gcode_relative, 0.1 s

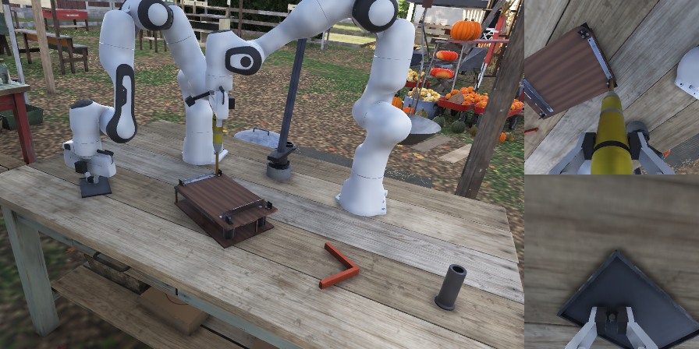R 474 -536 17, 0 0 -100, -11 99 0, 11. L 275 -127 276, 0 0 -100, -75 -66 -1, 33. Camera 1263 511 648, -82 -38 -43, -45 89 8

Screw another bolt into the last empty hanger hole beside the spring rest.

T2 G91 G1 X0.0 Y0.0 Z0.0 A0.0 B0.0 C0.0 S0.0
